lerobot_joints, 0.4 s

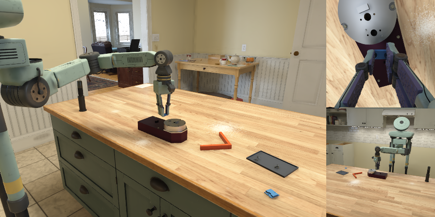R joints -28 98 85 95 81 94 42, 725 -185 875, 0 0 -100, -94 34 0, 19. Torso joints 618. Base. Camera 4 -860 1222, 69 65 -32, 68 -73 -1
{"j1.pos": -27.7, "j2.pos": 98.3, "j3.pos": 85.5, "j4.pos": 94.8, "j5.pos": 81.2, "j6.pos": 93.8, "j7.pos": 42.2, "grip.pos": 16, "t1.pos": 618.3, "forward.pos": 0.0, "left.pos": 0.0, "turn_left.pos": 0.0}

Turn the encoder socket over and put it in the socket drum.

{"j1.pos": -20.7, "j2.pos": 99.1, "j3.pos": 87.0, "j4.pos": 90.5, "j5.pos": 81.1, "j6.pos": 92.4, "j7.pos": 24.1, "grip.pos": 0, "t1.pos": 618.3, "forward.pos": 0.0, "left.pos": 0.0, "turn_left.pos": 0.0}
